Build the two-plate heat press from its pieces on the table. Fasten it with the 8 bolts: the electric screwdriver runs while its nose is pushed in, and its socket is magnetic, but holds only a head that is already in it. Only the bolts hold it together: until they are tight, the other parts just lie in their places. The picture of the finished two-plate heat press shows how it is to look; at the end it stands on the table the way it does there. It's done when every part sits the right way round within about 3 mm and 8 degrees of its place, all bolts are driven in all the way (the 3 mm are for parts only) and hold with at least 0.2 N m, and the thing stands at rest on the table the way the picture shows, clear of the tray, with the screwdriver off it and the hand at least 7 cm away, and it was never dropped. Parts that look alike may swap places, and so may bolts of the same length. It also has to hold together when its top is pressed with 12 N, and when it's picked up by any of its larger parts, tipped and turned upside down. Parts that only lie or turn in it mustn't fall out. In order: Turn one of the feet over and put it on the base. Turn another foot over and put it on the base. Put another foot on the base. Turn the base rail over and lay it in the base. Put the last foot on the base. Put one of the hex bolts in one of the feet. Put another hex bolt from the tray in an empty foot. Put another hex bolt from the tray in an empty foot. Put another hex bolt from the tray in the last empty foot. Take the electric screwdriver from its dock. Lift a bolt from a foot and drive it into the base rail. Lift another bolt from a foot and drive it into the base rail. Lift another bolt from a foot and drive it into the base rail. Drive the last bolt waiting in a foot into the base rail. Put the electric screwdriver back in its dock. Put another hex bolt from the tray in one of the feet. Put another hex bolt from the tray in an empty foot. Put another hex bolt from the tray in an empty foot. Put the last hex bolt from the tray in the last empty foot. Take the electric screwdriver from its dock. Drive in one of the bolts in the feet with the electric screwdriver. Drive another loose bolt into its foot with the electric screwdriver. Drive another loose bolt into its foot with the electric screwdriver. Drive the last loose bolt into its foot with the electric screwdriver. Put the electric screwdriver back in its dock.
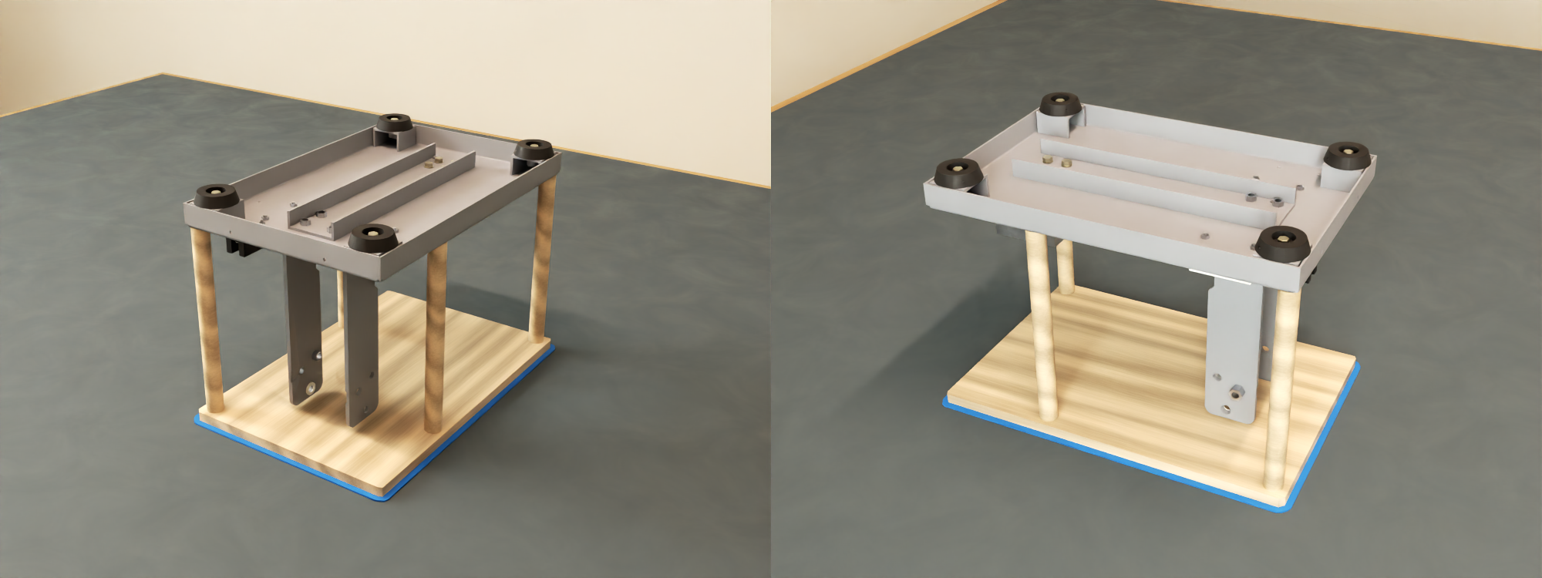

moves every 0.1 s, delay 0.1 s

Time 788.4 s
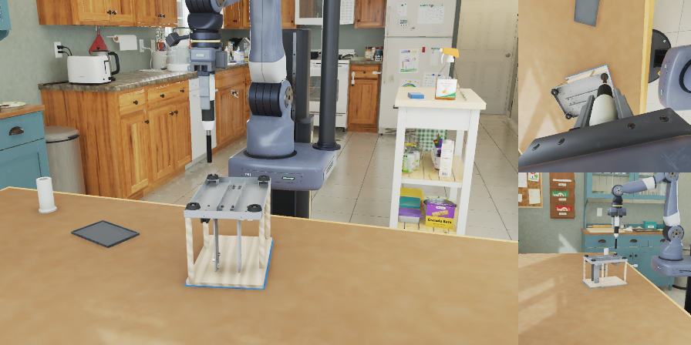C516 R470535519499600500511500599034e502448594

R500513505490500494500
R500512503492500496500
R500509502496500498500
R500505501
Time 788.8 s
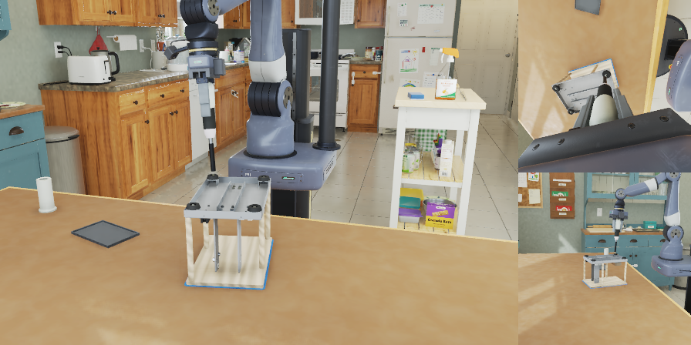C516 R470541521507599487511512599034e503448597

R500502501
hold
R499500502
R499500503
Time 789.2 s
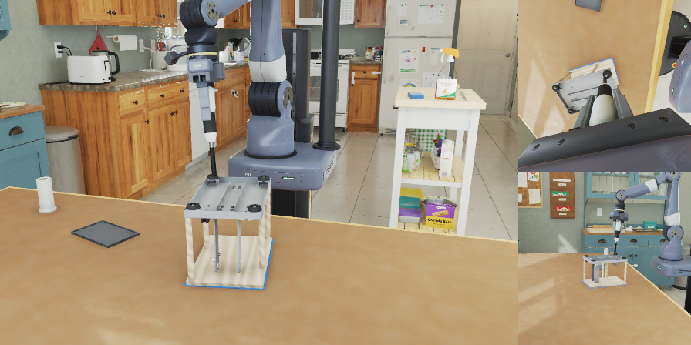C516 R470542521507599486511513599034e503448597

R498500504
R498500505
R498501505
R498502504
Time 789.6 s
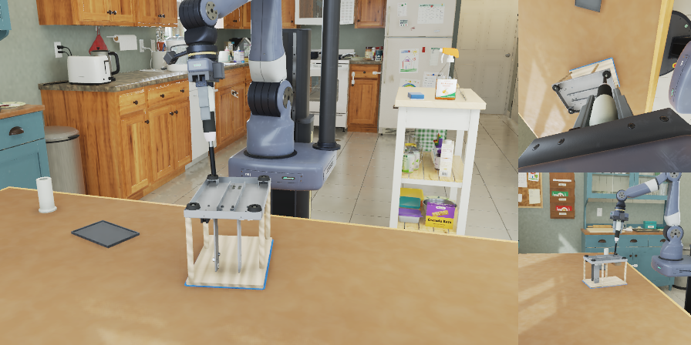C516 R470541522507599486511514598034e503448598

R498502504500492501500
R497502504498482502500
R497502505496469504500
R498502504495457506500
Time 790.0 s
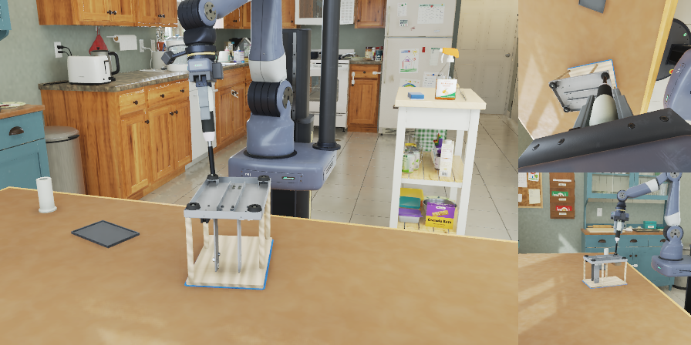C516 R469542524508599485493516599034e503448599

R499502501495451507500
R501501499497449508500
R502501497499449509500
R503501496500449510500
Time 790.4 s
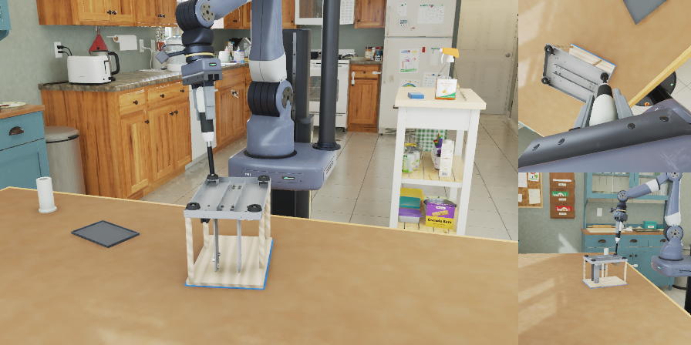C516 R469542524508598485428517568034e503448598

R504501494502448509500
R505500491504449509500
R506500490506449508500
R506500491507449507500
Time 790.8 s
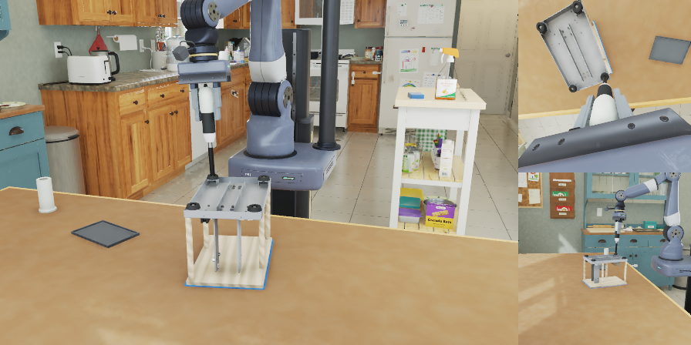C516 R471542520504600493400504498034e502449593

R504500495505451504500
R501500499502455501500
R499500501500469500500
R499500501500487500500
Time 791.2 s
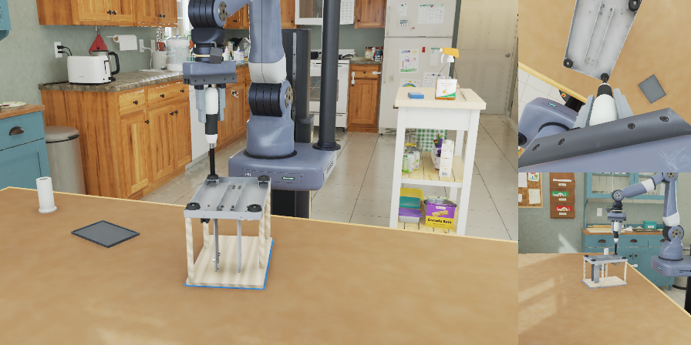C516 R472542518500600500424500435034e501449590

hold
hold
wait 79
R500502500
R500503500
